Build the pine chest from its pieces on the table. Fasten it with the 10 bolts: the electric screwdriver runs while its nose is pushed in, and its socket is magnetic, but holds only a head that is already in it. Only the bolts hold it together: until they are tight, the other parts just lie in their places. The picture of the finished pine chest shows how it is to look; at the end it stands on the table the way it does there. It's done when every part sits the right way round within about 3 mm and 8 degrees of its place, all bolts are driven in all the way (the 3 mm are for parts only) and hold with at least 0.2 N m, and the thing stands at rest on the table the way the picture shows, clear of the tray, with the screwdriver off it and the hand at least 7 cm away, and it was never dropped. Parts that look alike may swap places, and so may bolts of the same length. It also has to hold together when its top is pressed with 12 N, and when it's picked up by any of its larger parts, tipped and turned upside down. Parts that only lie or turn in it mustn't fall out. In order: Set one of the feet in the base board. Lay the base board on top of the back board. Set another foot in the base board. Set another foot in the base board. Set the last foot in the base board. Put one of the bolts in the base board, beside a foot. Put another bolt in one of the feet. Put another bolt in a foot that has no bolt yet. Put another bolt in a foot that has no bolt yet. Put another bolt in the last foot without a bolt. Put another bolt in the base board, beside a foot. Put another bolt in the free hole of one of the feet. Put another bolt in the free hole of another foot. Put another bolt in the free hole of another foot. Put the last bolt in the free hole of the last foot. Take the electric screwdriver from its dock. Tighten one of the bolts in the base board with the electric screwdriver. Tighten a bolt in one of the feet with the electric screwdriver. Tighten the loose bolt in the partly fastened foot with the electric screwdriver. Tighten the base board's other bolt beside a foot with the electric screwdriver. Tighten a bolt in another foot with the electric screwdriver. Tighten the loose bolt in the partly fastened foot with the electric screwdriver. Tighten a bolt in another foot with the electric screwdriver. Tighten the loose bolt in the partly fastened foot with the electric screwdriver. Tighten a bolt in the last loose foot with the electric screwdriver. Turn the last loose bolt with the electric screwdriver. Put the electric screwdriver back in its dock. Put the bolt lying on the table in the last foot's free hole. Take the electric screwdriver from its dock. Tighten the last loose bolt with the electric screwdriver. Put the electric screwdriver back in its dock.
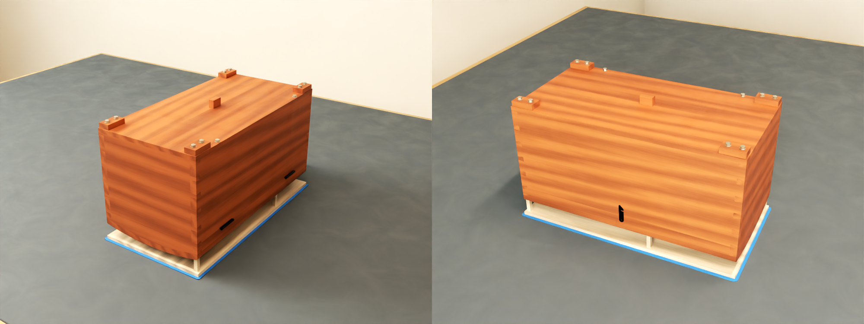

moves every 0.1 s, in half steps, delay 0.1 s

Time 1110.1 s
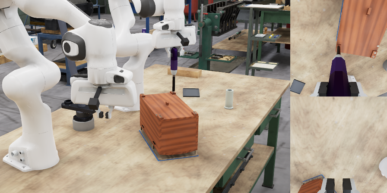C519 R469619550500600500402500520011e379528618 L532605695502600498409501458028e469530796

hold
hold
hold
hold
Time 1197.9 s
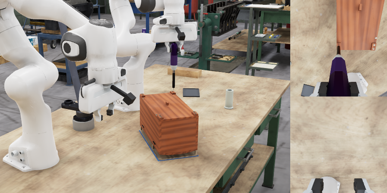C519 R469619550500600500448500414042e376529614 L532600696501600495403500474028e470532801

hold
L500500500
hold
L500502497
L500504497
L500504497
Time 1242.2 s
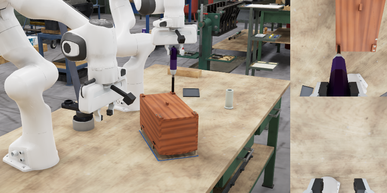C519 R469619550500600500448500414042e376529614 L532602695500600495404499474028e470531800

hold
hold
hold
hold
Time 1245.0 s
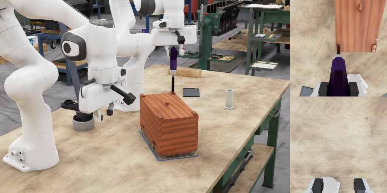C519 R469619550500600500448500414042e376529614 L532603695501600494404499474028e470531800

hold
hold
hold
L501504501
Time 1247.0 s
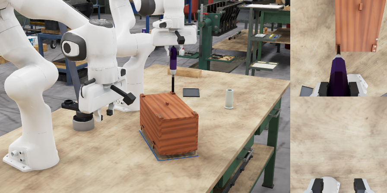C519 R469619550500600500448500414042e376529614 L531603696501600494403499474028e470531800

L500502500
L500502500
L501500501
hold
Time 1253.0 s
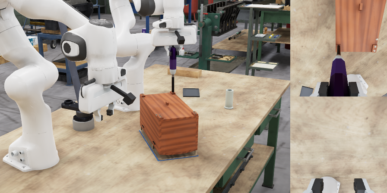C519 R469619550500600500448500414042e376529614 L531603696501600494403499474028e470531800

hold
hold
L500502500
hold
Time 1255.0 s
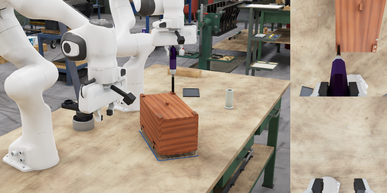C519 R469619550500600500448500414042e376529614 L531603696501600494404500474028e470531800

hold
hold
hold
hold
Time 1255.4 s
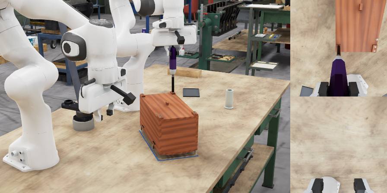C519 R469619550500600500448500414042e376529614 L531603696501600494403499474028e470531800

hold
hold
hold
hold
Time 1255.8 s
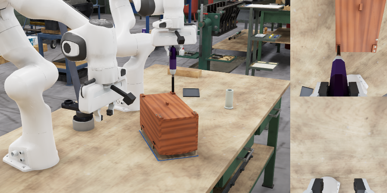C519 R469619550500600500448500414042e376529614 L531603696501600494404500474028e470531800

hold
hold
hold
hold
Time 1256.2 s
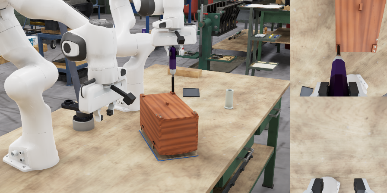C519 R469619550500600500448500414042e376529614 L531603696501600495404500474028e470531800

hold
hold
hold
hold
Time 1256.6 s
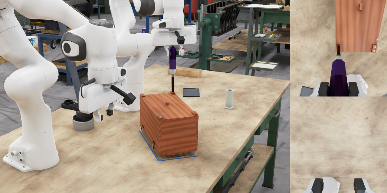C519 R469619550500600500448500414042e376529614 L531603696501600494403500474028e470531800

hold
hold
hold
hold
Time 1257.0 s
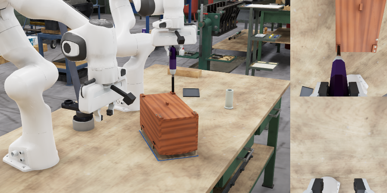C519 R469619550500600500448500414042e376529614 L531603696501600494403499474028e470531800

hold
hold
hold
hold
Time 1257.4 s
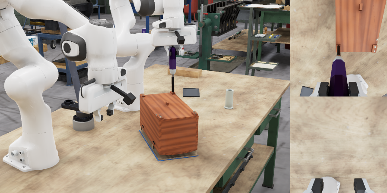C519 R469619550500600500448500414042e376529614 L531603696501600494404500474028e470531800

hold
hold
hold
hold
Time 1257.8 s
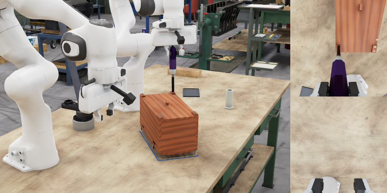C519 R469619550500600500448500414042e376529614 L531603696501600494404500474028e470531800

L500502503
L500502506
L500500508
L499500511
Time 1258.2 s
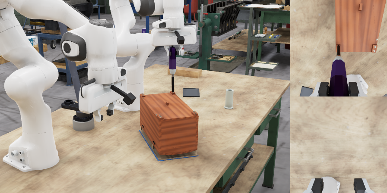C519 R469619550500600500448500414042e376529614 L531604696502600494404500473028e469532801

L499502514
L498500513
L497500511
L498502507
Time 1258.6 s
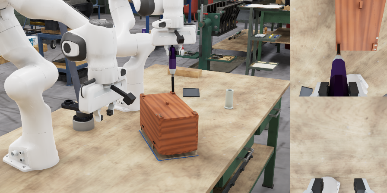C519 R469619550500600500448500414042e376529614 L531603698501600494403500474028e468533803

L500500506
hold
L500502503
L500500500
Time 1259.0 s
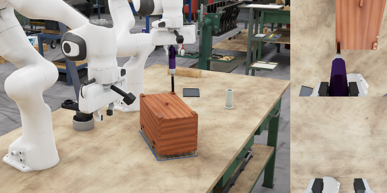C519 R469619550500600500448500414042e376529614 L531604699501600494403500474028e468533804

hold
L501500501
hold
L501502501
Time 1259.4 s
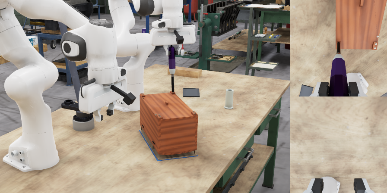C519 R469619550500600500448500414042e376529614 L531604699501600495404500474028e468533803

L501500501
hold
hold
L500502500
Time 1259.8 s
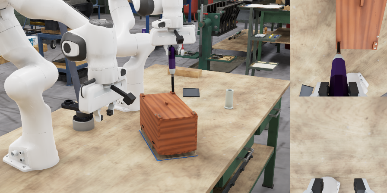C519 R469619550500600500448500414042e376529614 L531603699501600494403500474028e468533803

L501500501
hold
hold
hold
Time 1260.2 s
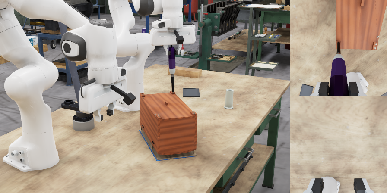C519 R469619550500600500448500414042e376529614 L531603699501600495404500474028e468532803

hold
hold
L499502501
hold
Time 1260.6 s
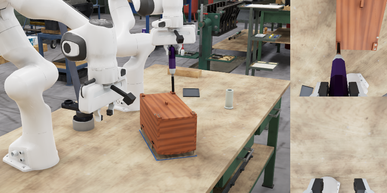C519 R469619550500600500448500414042e376529614 L531603699501600494403500474028e468533804

hold
hold
hold
hold
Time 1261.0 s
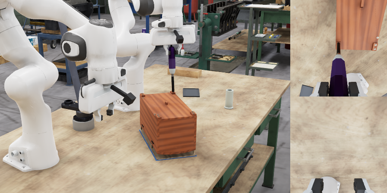C519 R469619550500600500448500414042e376529614 L531603699502600494403500474028e468533804

hold
hold
hold
hold
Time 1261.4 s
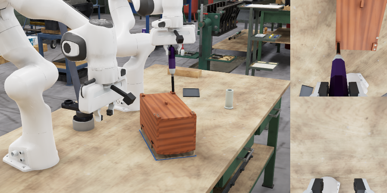C519 R469619550500600500448500414042e376529614 L530603699501600494404500474028e468533804

hold
hold
L501502501500500500490
L500500500500500500482
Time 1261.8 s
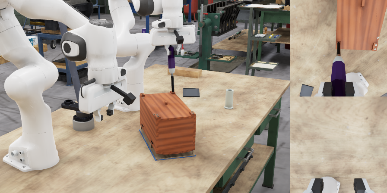C519 R469619550500600500448500414042e376529614 L531604699502600495404500474018e468533803

hold
hold
hold
hold
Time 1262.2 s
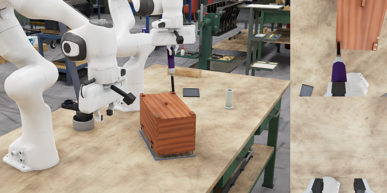C519 R469619550500600500448500414042e376529614 L531604699502600495404500474000e468533803

hold
hold
hold
hold
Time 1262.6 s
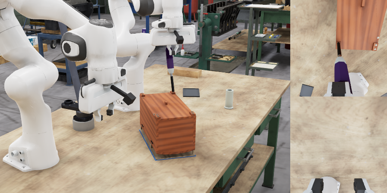C519 R469619550500600500448500414042e376529614 L531604699502600495404500474000e468533803

hold
hold
hold
hold
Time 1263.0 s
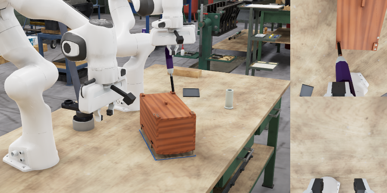C519 R469619550500600500448500414042e376529614 L531604699502600495404500474000e468533803

hold
hold
hold
hold
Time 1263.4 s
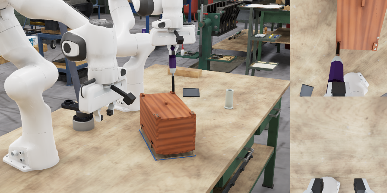C519 R469619550500600500448500414042e376529614 L531604699502600495404500474000e468533803

hold
hold
hold
hold
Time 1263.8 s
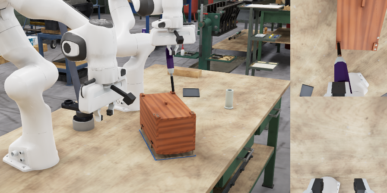C519 R469619550500600500448500414042e376529614 L531604699502600495404500474000e468533803

hold
hold
hold
hold
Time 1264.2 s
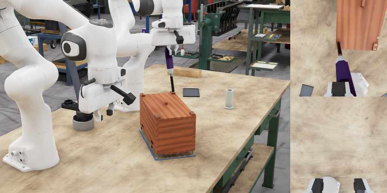C519 R469619550500600500448500414042e376529614 L531604699502600495404500474000e468533803

hold
hold
L500502500
hold
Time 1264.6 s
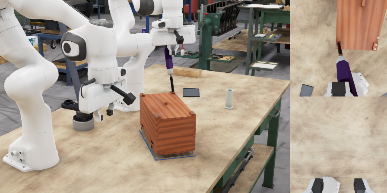C519 R469619550500600500448500414042e376529614 L531604699502600495404500474000e468533803

hold
hold
hold
hold
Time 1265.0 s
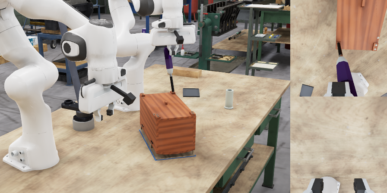C519 R469619550500600500448500414042e376529614 L531604699502600495404500474000e468533803

hold
hold
hold
hold
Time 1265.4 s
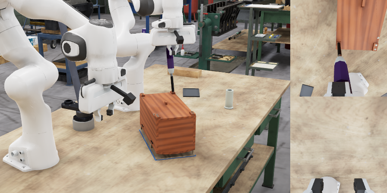C519 R469619550500600500448500414042e376529614 L531604699502600495404500474000e468533803

hold
hold
hold
hold
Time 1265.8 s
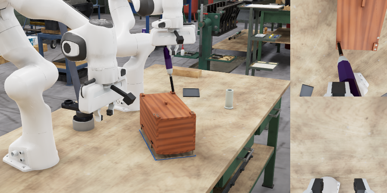C519 R469619550500600500448500414042e376529614 L531604699502600495404500474000e468533803

hold
hold
hold
hold
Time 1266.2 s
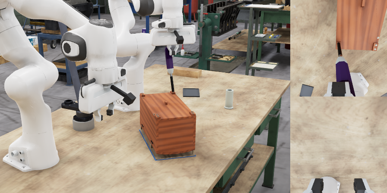C519 R469619550500600500448500414042e376529614 L531604699502600495404500474000e468533803

hold
hold
hold
hold
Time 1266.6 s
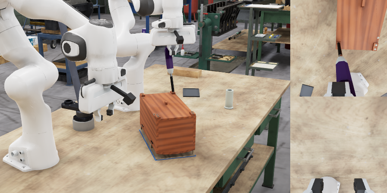C519 R469619550500600500448500414042e376529614 L531604699502600495404500474000e468533803

hold
hold
hold
hold
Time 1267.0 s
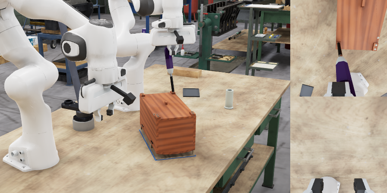C519 R469619550500600500448500414042e376529614 L531604699502600495404500474000e468533803

hold
hold
hold
L500500500500500500540
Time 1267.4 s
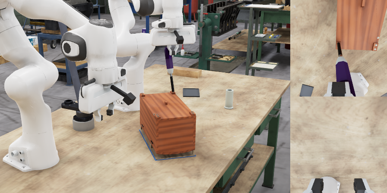C519 R469619550500600500448500414042e376529614 L531604699502600495404500474000e468533803

L500500500500500500540
L500500500500500500540
L500500500500500500540
L500500500500500500540
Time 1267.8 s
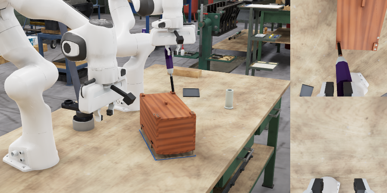C519 R469619550500600500448500414042e376529614 L531604699502600495404500474028e468533803

L500500500500500500527
hold
hold
hold
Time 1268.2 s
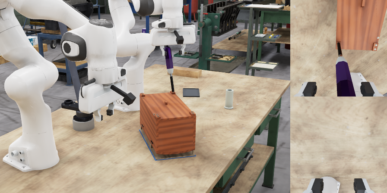C519 R469619550500600500448500414042e376529614 L531604699502600495404500474062e468533803

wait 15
L497500503497500497500
L495502507493500495500
L491504511489500494500
L488508516486500491500
L485508519482500486500
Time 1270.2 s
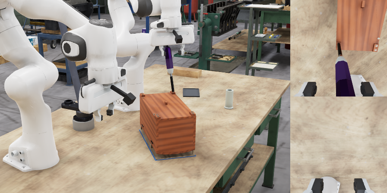C519 R469619550500600500448500414042e376529614 L529604701505599489404502474062e464536809

L485508519481498488500
L488506516486498491500
L491506511492500494500
L495504507495500497500
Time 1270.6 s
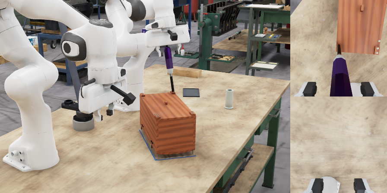C519 R469619550500600500448500414042e376529614 L527605704513597479404507472062e459543818

R499500499
hold
R500500500
hold
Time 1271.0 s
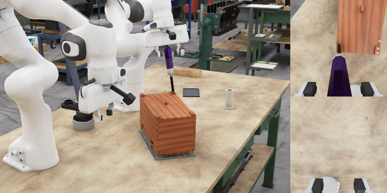C519 R469619549500600500449500414042e376529614 L526606705514596477404507472062e458544819

hold
hold
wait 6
L500502500501500501482
L500502500500500500500
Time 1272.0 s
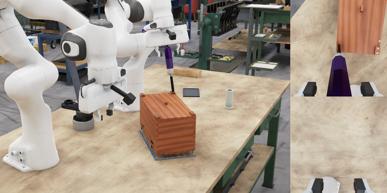C519 R469619550500600500448500414042e376529614 L526606705514596477404507472062e458544819

L499502501
L499504501499500499460
L500502500500500500460
L500502500500500500469
